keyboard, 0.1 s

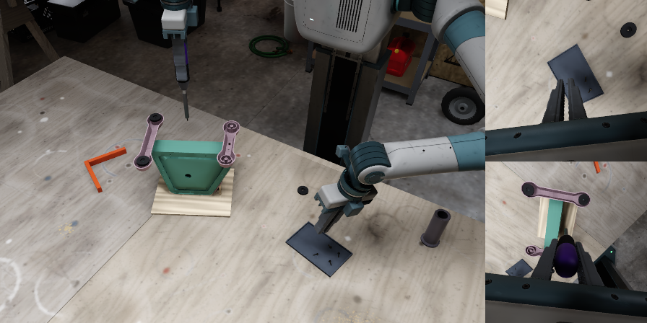R -143 593 923, 0 100 0, 2 0 100, 33. L 199 877 667, -23 97 11, 90 18 39, 8. Base. Camera 976, 0 70 72, 100 0 0

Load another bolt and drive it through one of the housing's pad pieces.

R> a18 f1 w8 x10 L> d4 f8 s9 k4 e2 l3 z10
